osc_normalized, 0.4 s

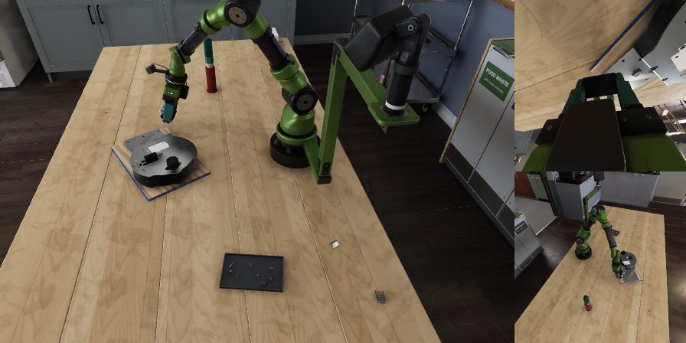R 411 -169 87, 29 -6 -96, 20 98 0, 55. Camera 250 957 765, -9 -75 -65, -99 13 0

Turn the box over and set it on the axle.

[0.039, 0.204, 0.042, 0.091, 0.291, -0.321, 0.03]
